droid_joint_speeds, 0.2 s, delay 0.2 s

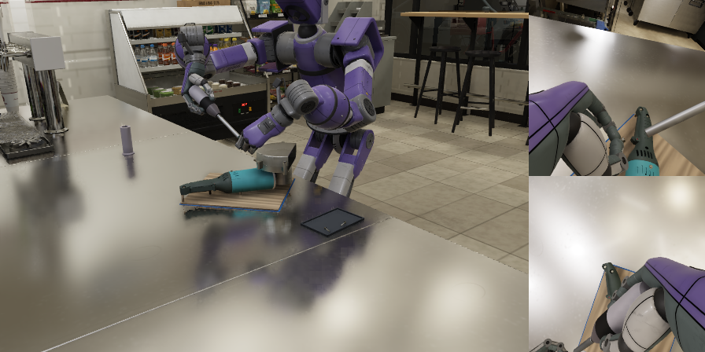R joints 108 21 -55 78 73 -91 127, 626 3 279, 6 83 -55, 36 -53 -77, 29, tips 15 23 124, 23 66 125, 6 67 126, -10 43 56. L joints 81 27 -18 69 70 -84 22, 633 159 177, -27 -67 -69, -96 16 23, 0, tips 19 -40 106, 19 -52 108, 6 -45 63, -10 -43 56. Torso joints 385. Base. Camera 1616 1043 572, -72 -60 -34, -63 77 -2

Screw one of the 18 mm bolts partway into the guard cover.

[-0.01, -0.01, 0.00, -0.02, -0.01, 0.01, -0.01, 0.85, 0.000, 0.000, 0.000, 0.000, 0.000, 0.000, 0.000, 0.000, 0.000, 0.000, 0.000, 0.000, 0.00, 0.00, 0.00, -0.01, 0.00, 0.00, 0.00, 1.00, 0.000, 0.000, 0.000, 0.000, 0.000, 0.000, 0.000, 0.000, 0.000, 0.000, 0.000, 0.000, 0.000, 0.000, 0.000, 0.00]
